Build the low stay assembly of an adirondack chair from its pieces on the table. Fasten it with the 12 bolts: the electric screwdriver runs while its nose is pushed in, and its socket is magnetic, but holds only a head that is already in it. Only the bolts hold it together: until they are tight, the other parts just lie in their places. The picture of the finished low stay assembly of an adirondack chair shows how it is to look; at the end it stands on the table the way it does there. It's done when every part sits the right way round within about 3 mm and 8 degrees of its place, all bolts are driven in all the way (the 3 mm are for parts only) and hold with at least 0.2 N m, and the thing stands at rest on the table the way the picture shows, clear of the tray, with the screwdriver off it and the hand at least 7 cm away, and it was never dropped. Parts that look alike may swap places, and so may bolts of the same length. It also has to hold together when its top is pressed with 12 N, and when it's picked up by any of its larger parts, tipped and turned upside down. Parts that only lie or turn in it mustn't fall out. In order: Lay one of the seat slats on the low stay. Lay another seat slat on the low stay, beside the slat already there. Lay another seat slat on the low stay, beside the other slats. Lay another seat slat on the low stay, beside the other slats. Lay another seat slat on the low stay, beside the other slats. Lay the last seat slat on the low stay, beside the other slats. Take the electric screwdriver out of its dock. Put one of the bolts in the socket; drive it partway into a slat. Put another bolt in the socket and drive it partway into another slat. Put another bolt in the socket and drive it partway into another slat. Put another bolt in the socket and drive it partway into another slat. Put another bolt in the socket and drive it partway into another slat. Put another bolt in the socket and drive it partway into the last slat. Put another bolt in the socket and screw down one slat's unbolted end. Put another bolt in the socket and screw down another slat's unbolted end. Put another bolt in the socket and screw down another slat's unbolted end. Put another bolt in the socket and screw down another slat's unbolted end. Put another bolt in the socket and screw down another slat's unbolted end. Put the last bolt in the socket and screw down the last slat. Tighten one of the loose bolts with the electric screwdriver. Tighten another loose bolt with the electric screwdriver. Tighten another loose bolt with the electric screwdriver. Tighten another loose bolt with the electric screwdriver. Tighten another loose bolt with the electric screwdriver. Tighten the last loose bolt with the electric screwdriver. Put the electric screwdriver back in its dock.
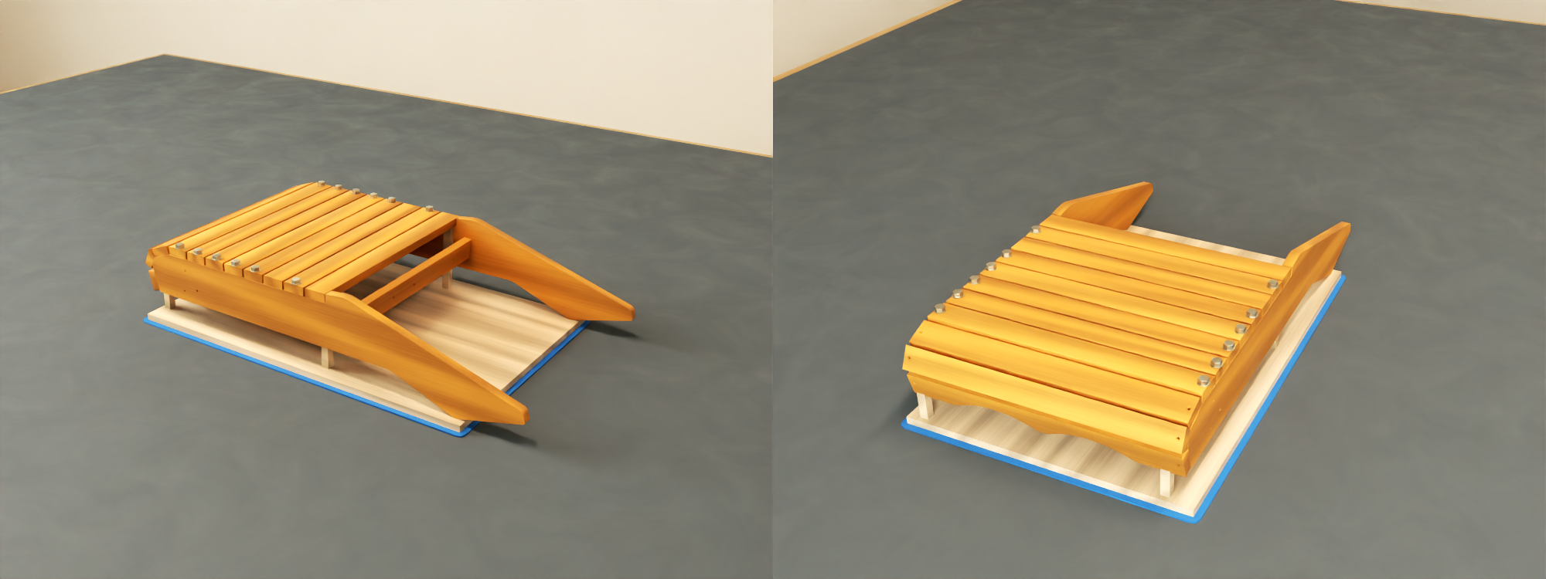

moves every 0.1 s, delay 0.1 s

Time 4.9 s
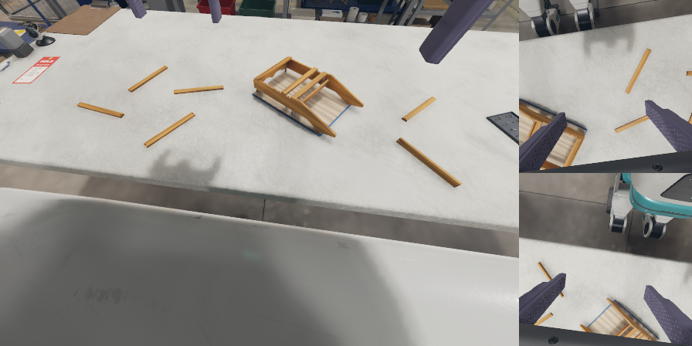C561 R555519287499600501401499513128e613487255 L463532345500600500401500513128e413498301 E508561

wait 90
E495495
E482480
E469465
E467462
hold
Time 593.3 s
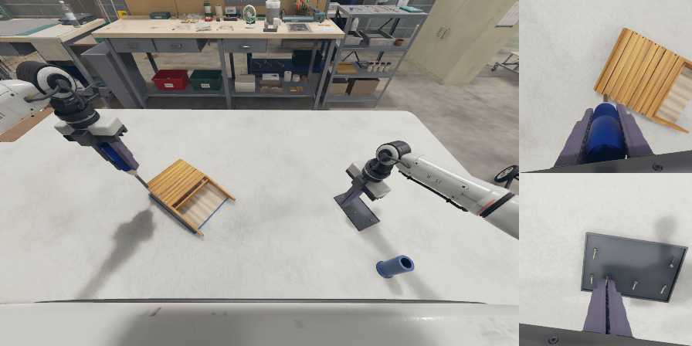C552 R581649329486599494538500408002e618566264 L396605337500600500600500501037e374545265 E500552

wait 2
L500502500
R500499500 L500499500
R498494500500498501500 L501493499
R491484498502491504500 L508482497
R483479494504483508500 L519472494
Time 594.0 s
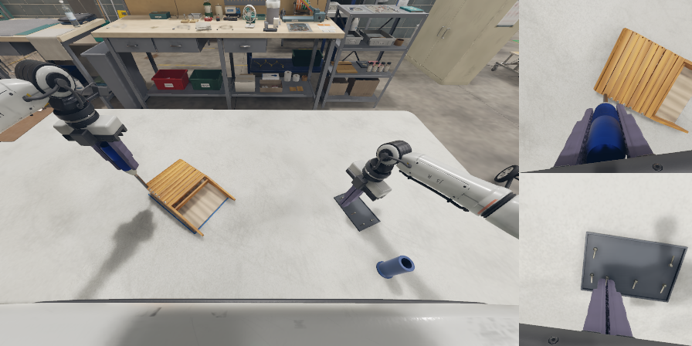C552 R581648329485599494539500408002e619566264 L396604336500600500600500501037e374544264 E500552

R478483492506477512500 L533478489
R473490491507472514500 L542488487
R472493491509471514500 L545493486
R471493491511472514500 L546493486
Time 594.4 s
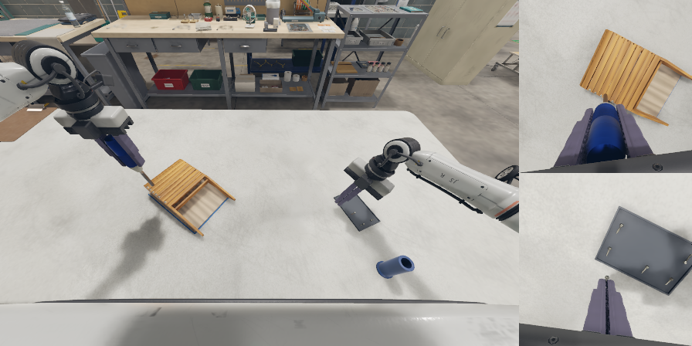C552 R571641326472596495566516427002e622564261 L409596332500600501600500501037e375543266 E500552

R471493490512472514500 L546493485
R471493490513473514500 L546493485
R472492490515474514500 L546493486
R472492490517474514500 L546492486e515493519
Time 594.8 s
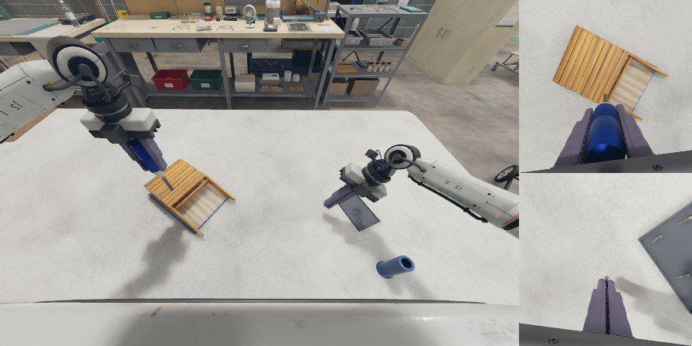C552 R558638321454589496584542465002e623565257 L429593326500600501600500501037e379544272 E500552

R472492491518475514500 L546492486e516488519
R472493490519476514500 L546493486e518486520
R472492490520476514500 L546493485e521487520
R472492490521477513500 L545493485
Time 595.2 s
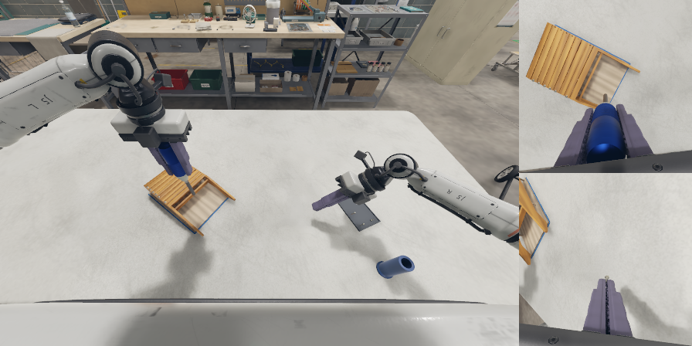C552 R546634317438578498577562512002e624568253 L450591320500600500600500501037e387540281 E500552

R472491491522479513500 L545493485e526488521
R472491491523480514500e496512491 L545492486e529484520
R473491490524481514500 L545492486
R473491490526482513500 L546493486
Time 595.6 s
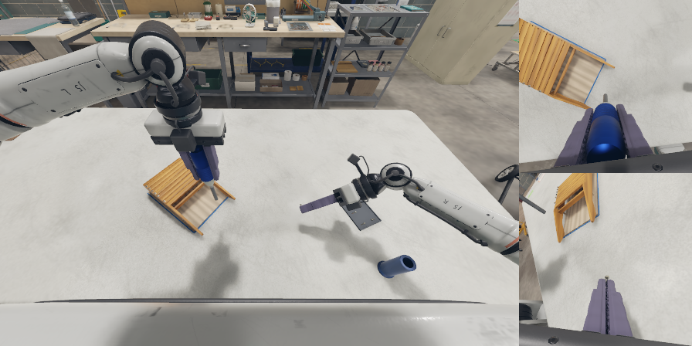C552 R532629312422562499549563561002e622574248 L472587312500600500600500501037e403533292 E500552

R473492490527483513500 L546494486
R474491491527485513500 L546492486
R473491491527486513500 L546492486
R474491491527487512500 L544492487
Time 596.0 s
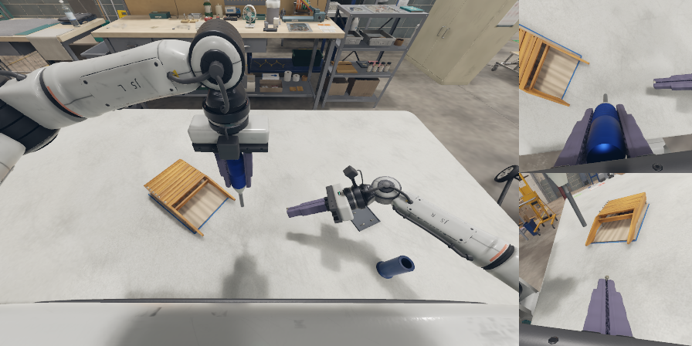C552 R522626308412548500523542588002e619580245 L490585307500600500600500501037e417532298 E500552

R479492492524490510500 L537494488
R483494493519493508500 L529496490
R487496495514496506500 L518501494
R492497497509497504500 L509505497
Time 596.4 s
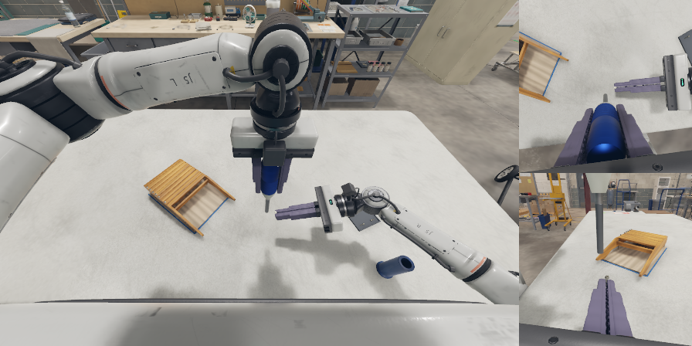C552 R512623304406533500504510599002e614587242 L507583302500600500600500501037e433530301 E500552

R495498498505498502500 L503505499
R497499499503499501500 L500502500
R499500499 L500500500
hold
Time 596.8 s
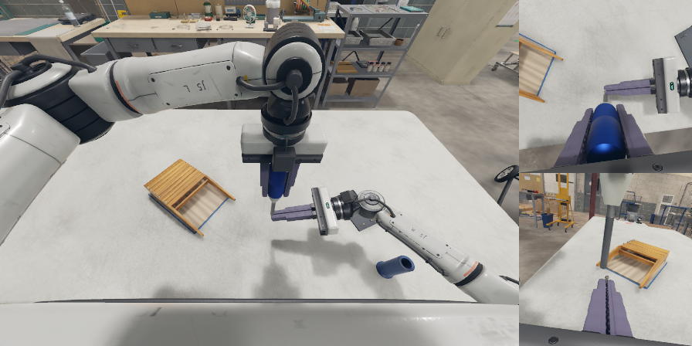C552 R509622303404529501501500600002e612589240 L509585301500600500600500501037e435531301 E500552

L500499500
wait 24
L500499500
L500501502
L500504504
L500505505
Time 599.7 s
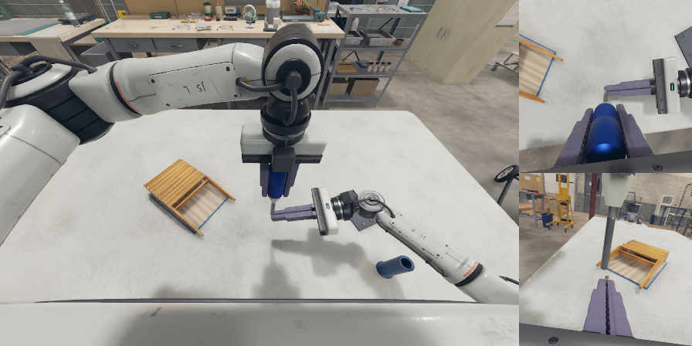C552 R509622303404529501501500600002e612589240 L509585302500600500600500501037e434531302 E500552

L500505503
R500499500 L499504501
L499503500
L500502500
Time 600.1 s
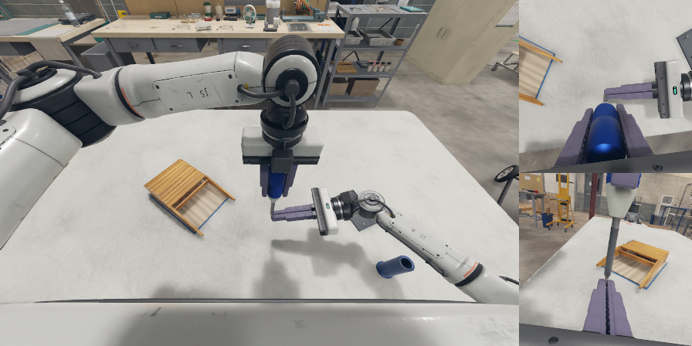C552 R509622303404529501501500600002e612589240 L509588303501600500600499501037e434532301 E500552

L500501500
hold
L500500500
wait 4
Le498495500
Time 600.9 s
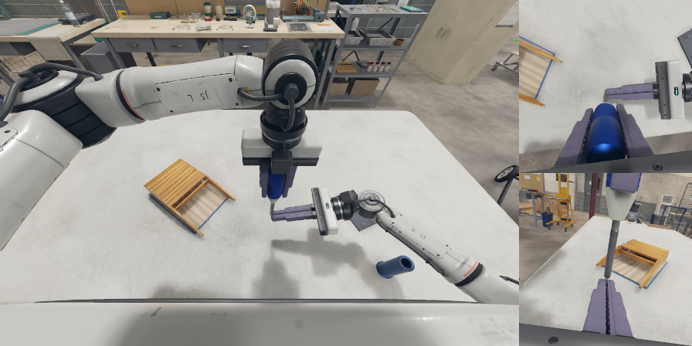C552 R509622303405530501501500600002e612589240 L509589303500600500600500501037e434533301 E500552

hold
R500499500500500501500
hold
hold
